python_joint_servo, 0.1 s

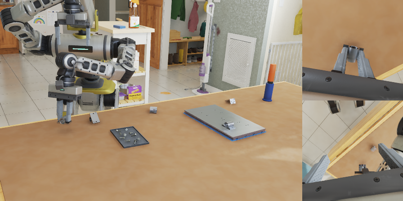R joints 119 7 -70 82 -62 115 -94, 340 18 1053, 0 0 -100, -1 100 0, 110. L joints 80 4 -59 57 58 -100 31, 584 29 817, 17 -4 -98, -24 -97 0, 23. Torso joints 229. Base. Camera 1668 319 1285, -94 2 -34, 1 100 4
right.servo_j([2.069, 0.115, -1.213, 1.425, -1.089, 2.010, -1.633])
right.gripper.move(0.110)
left.servo_j([1.388, 0.068, -1.028, 1.003, 1.018, -1.741, 0.544])
left.gripper.move(0.023)
torso.move(0.229)
base.move(0.000, 0.000, 0.000)

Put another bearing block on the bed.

right.servo_j([2.069, 0.114, -1.213, 1.424, -1.089, 2.010, -1.633])
left.servo_j([1.347, 0.161, -0.994, 1.127, 1.023, -1.803, 0.669])
left.gripper.move(0.000)
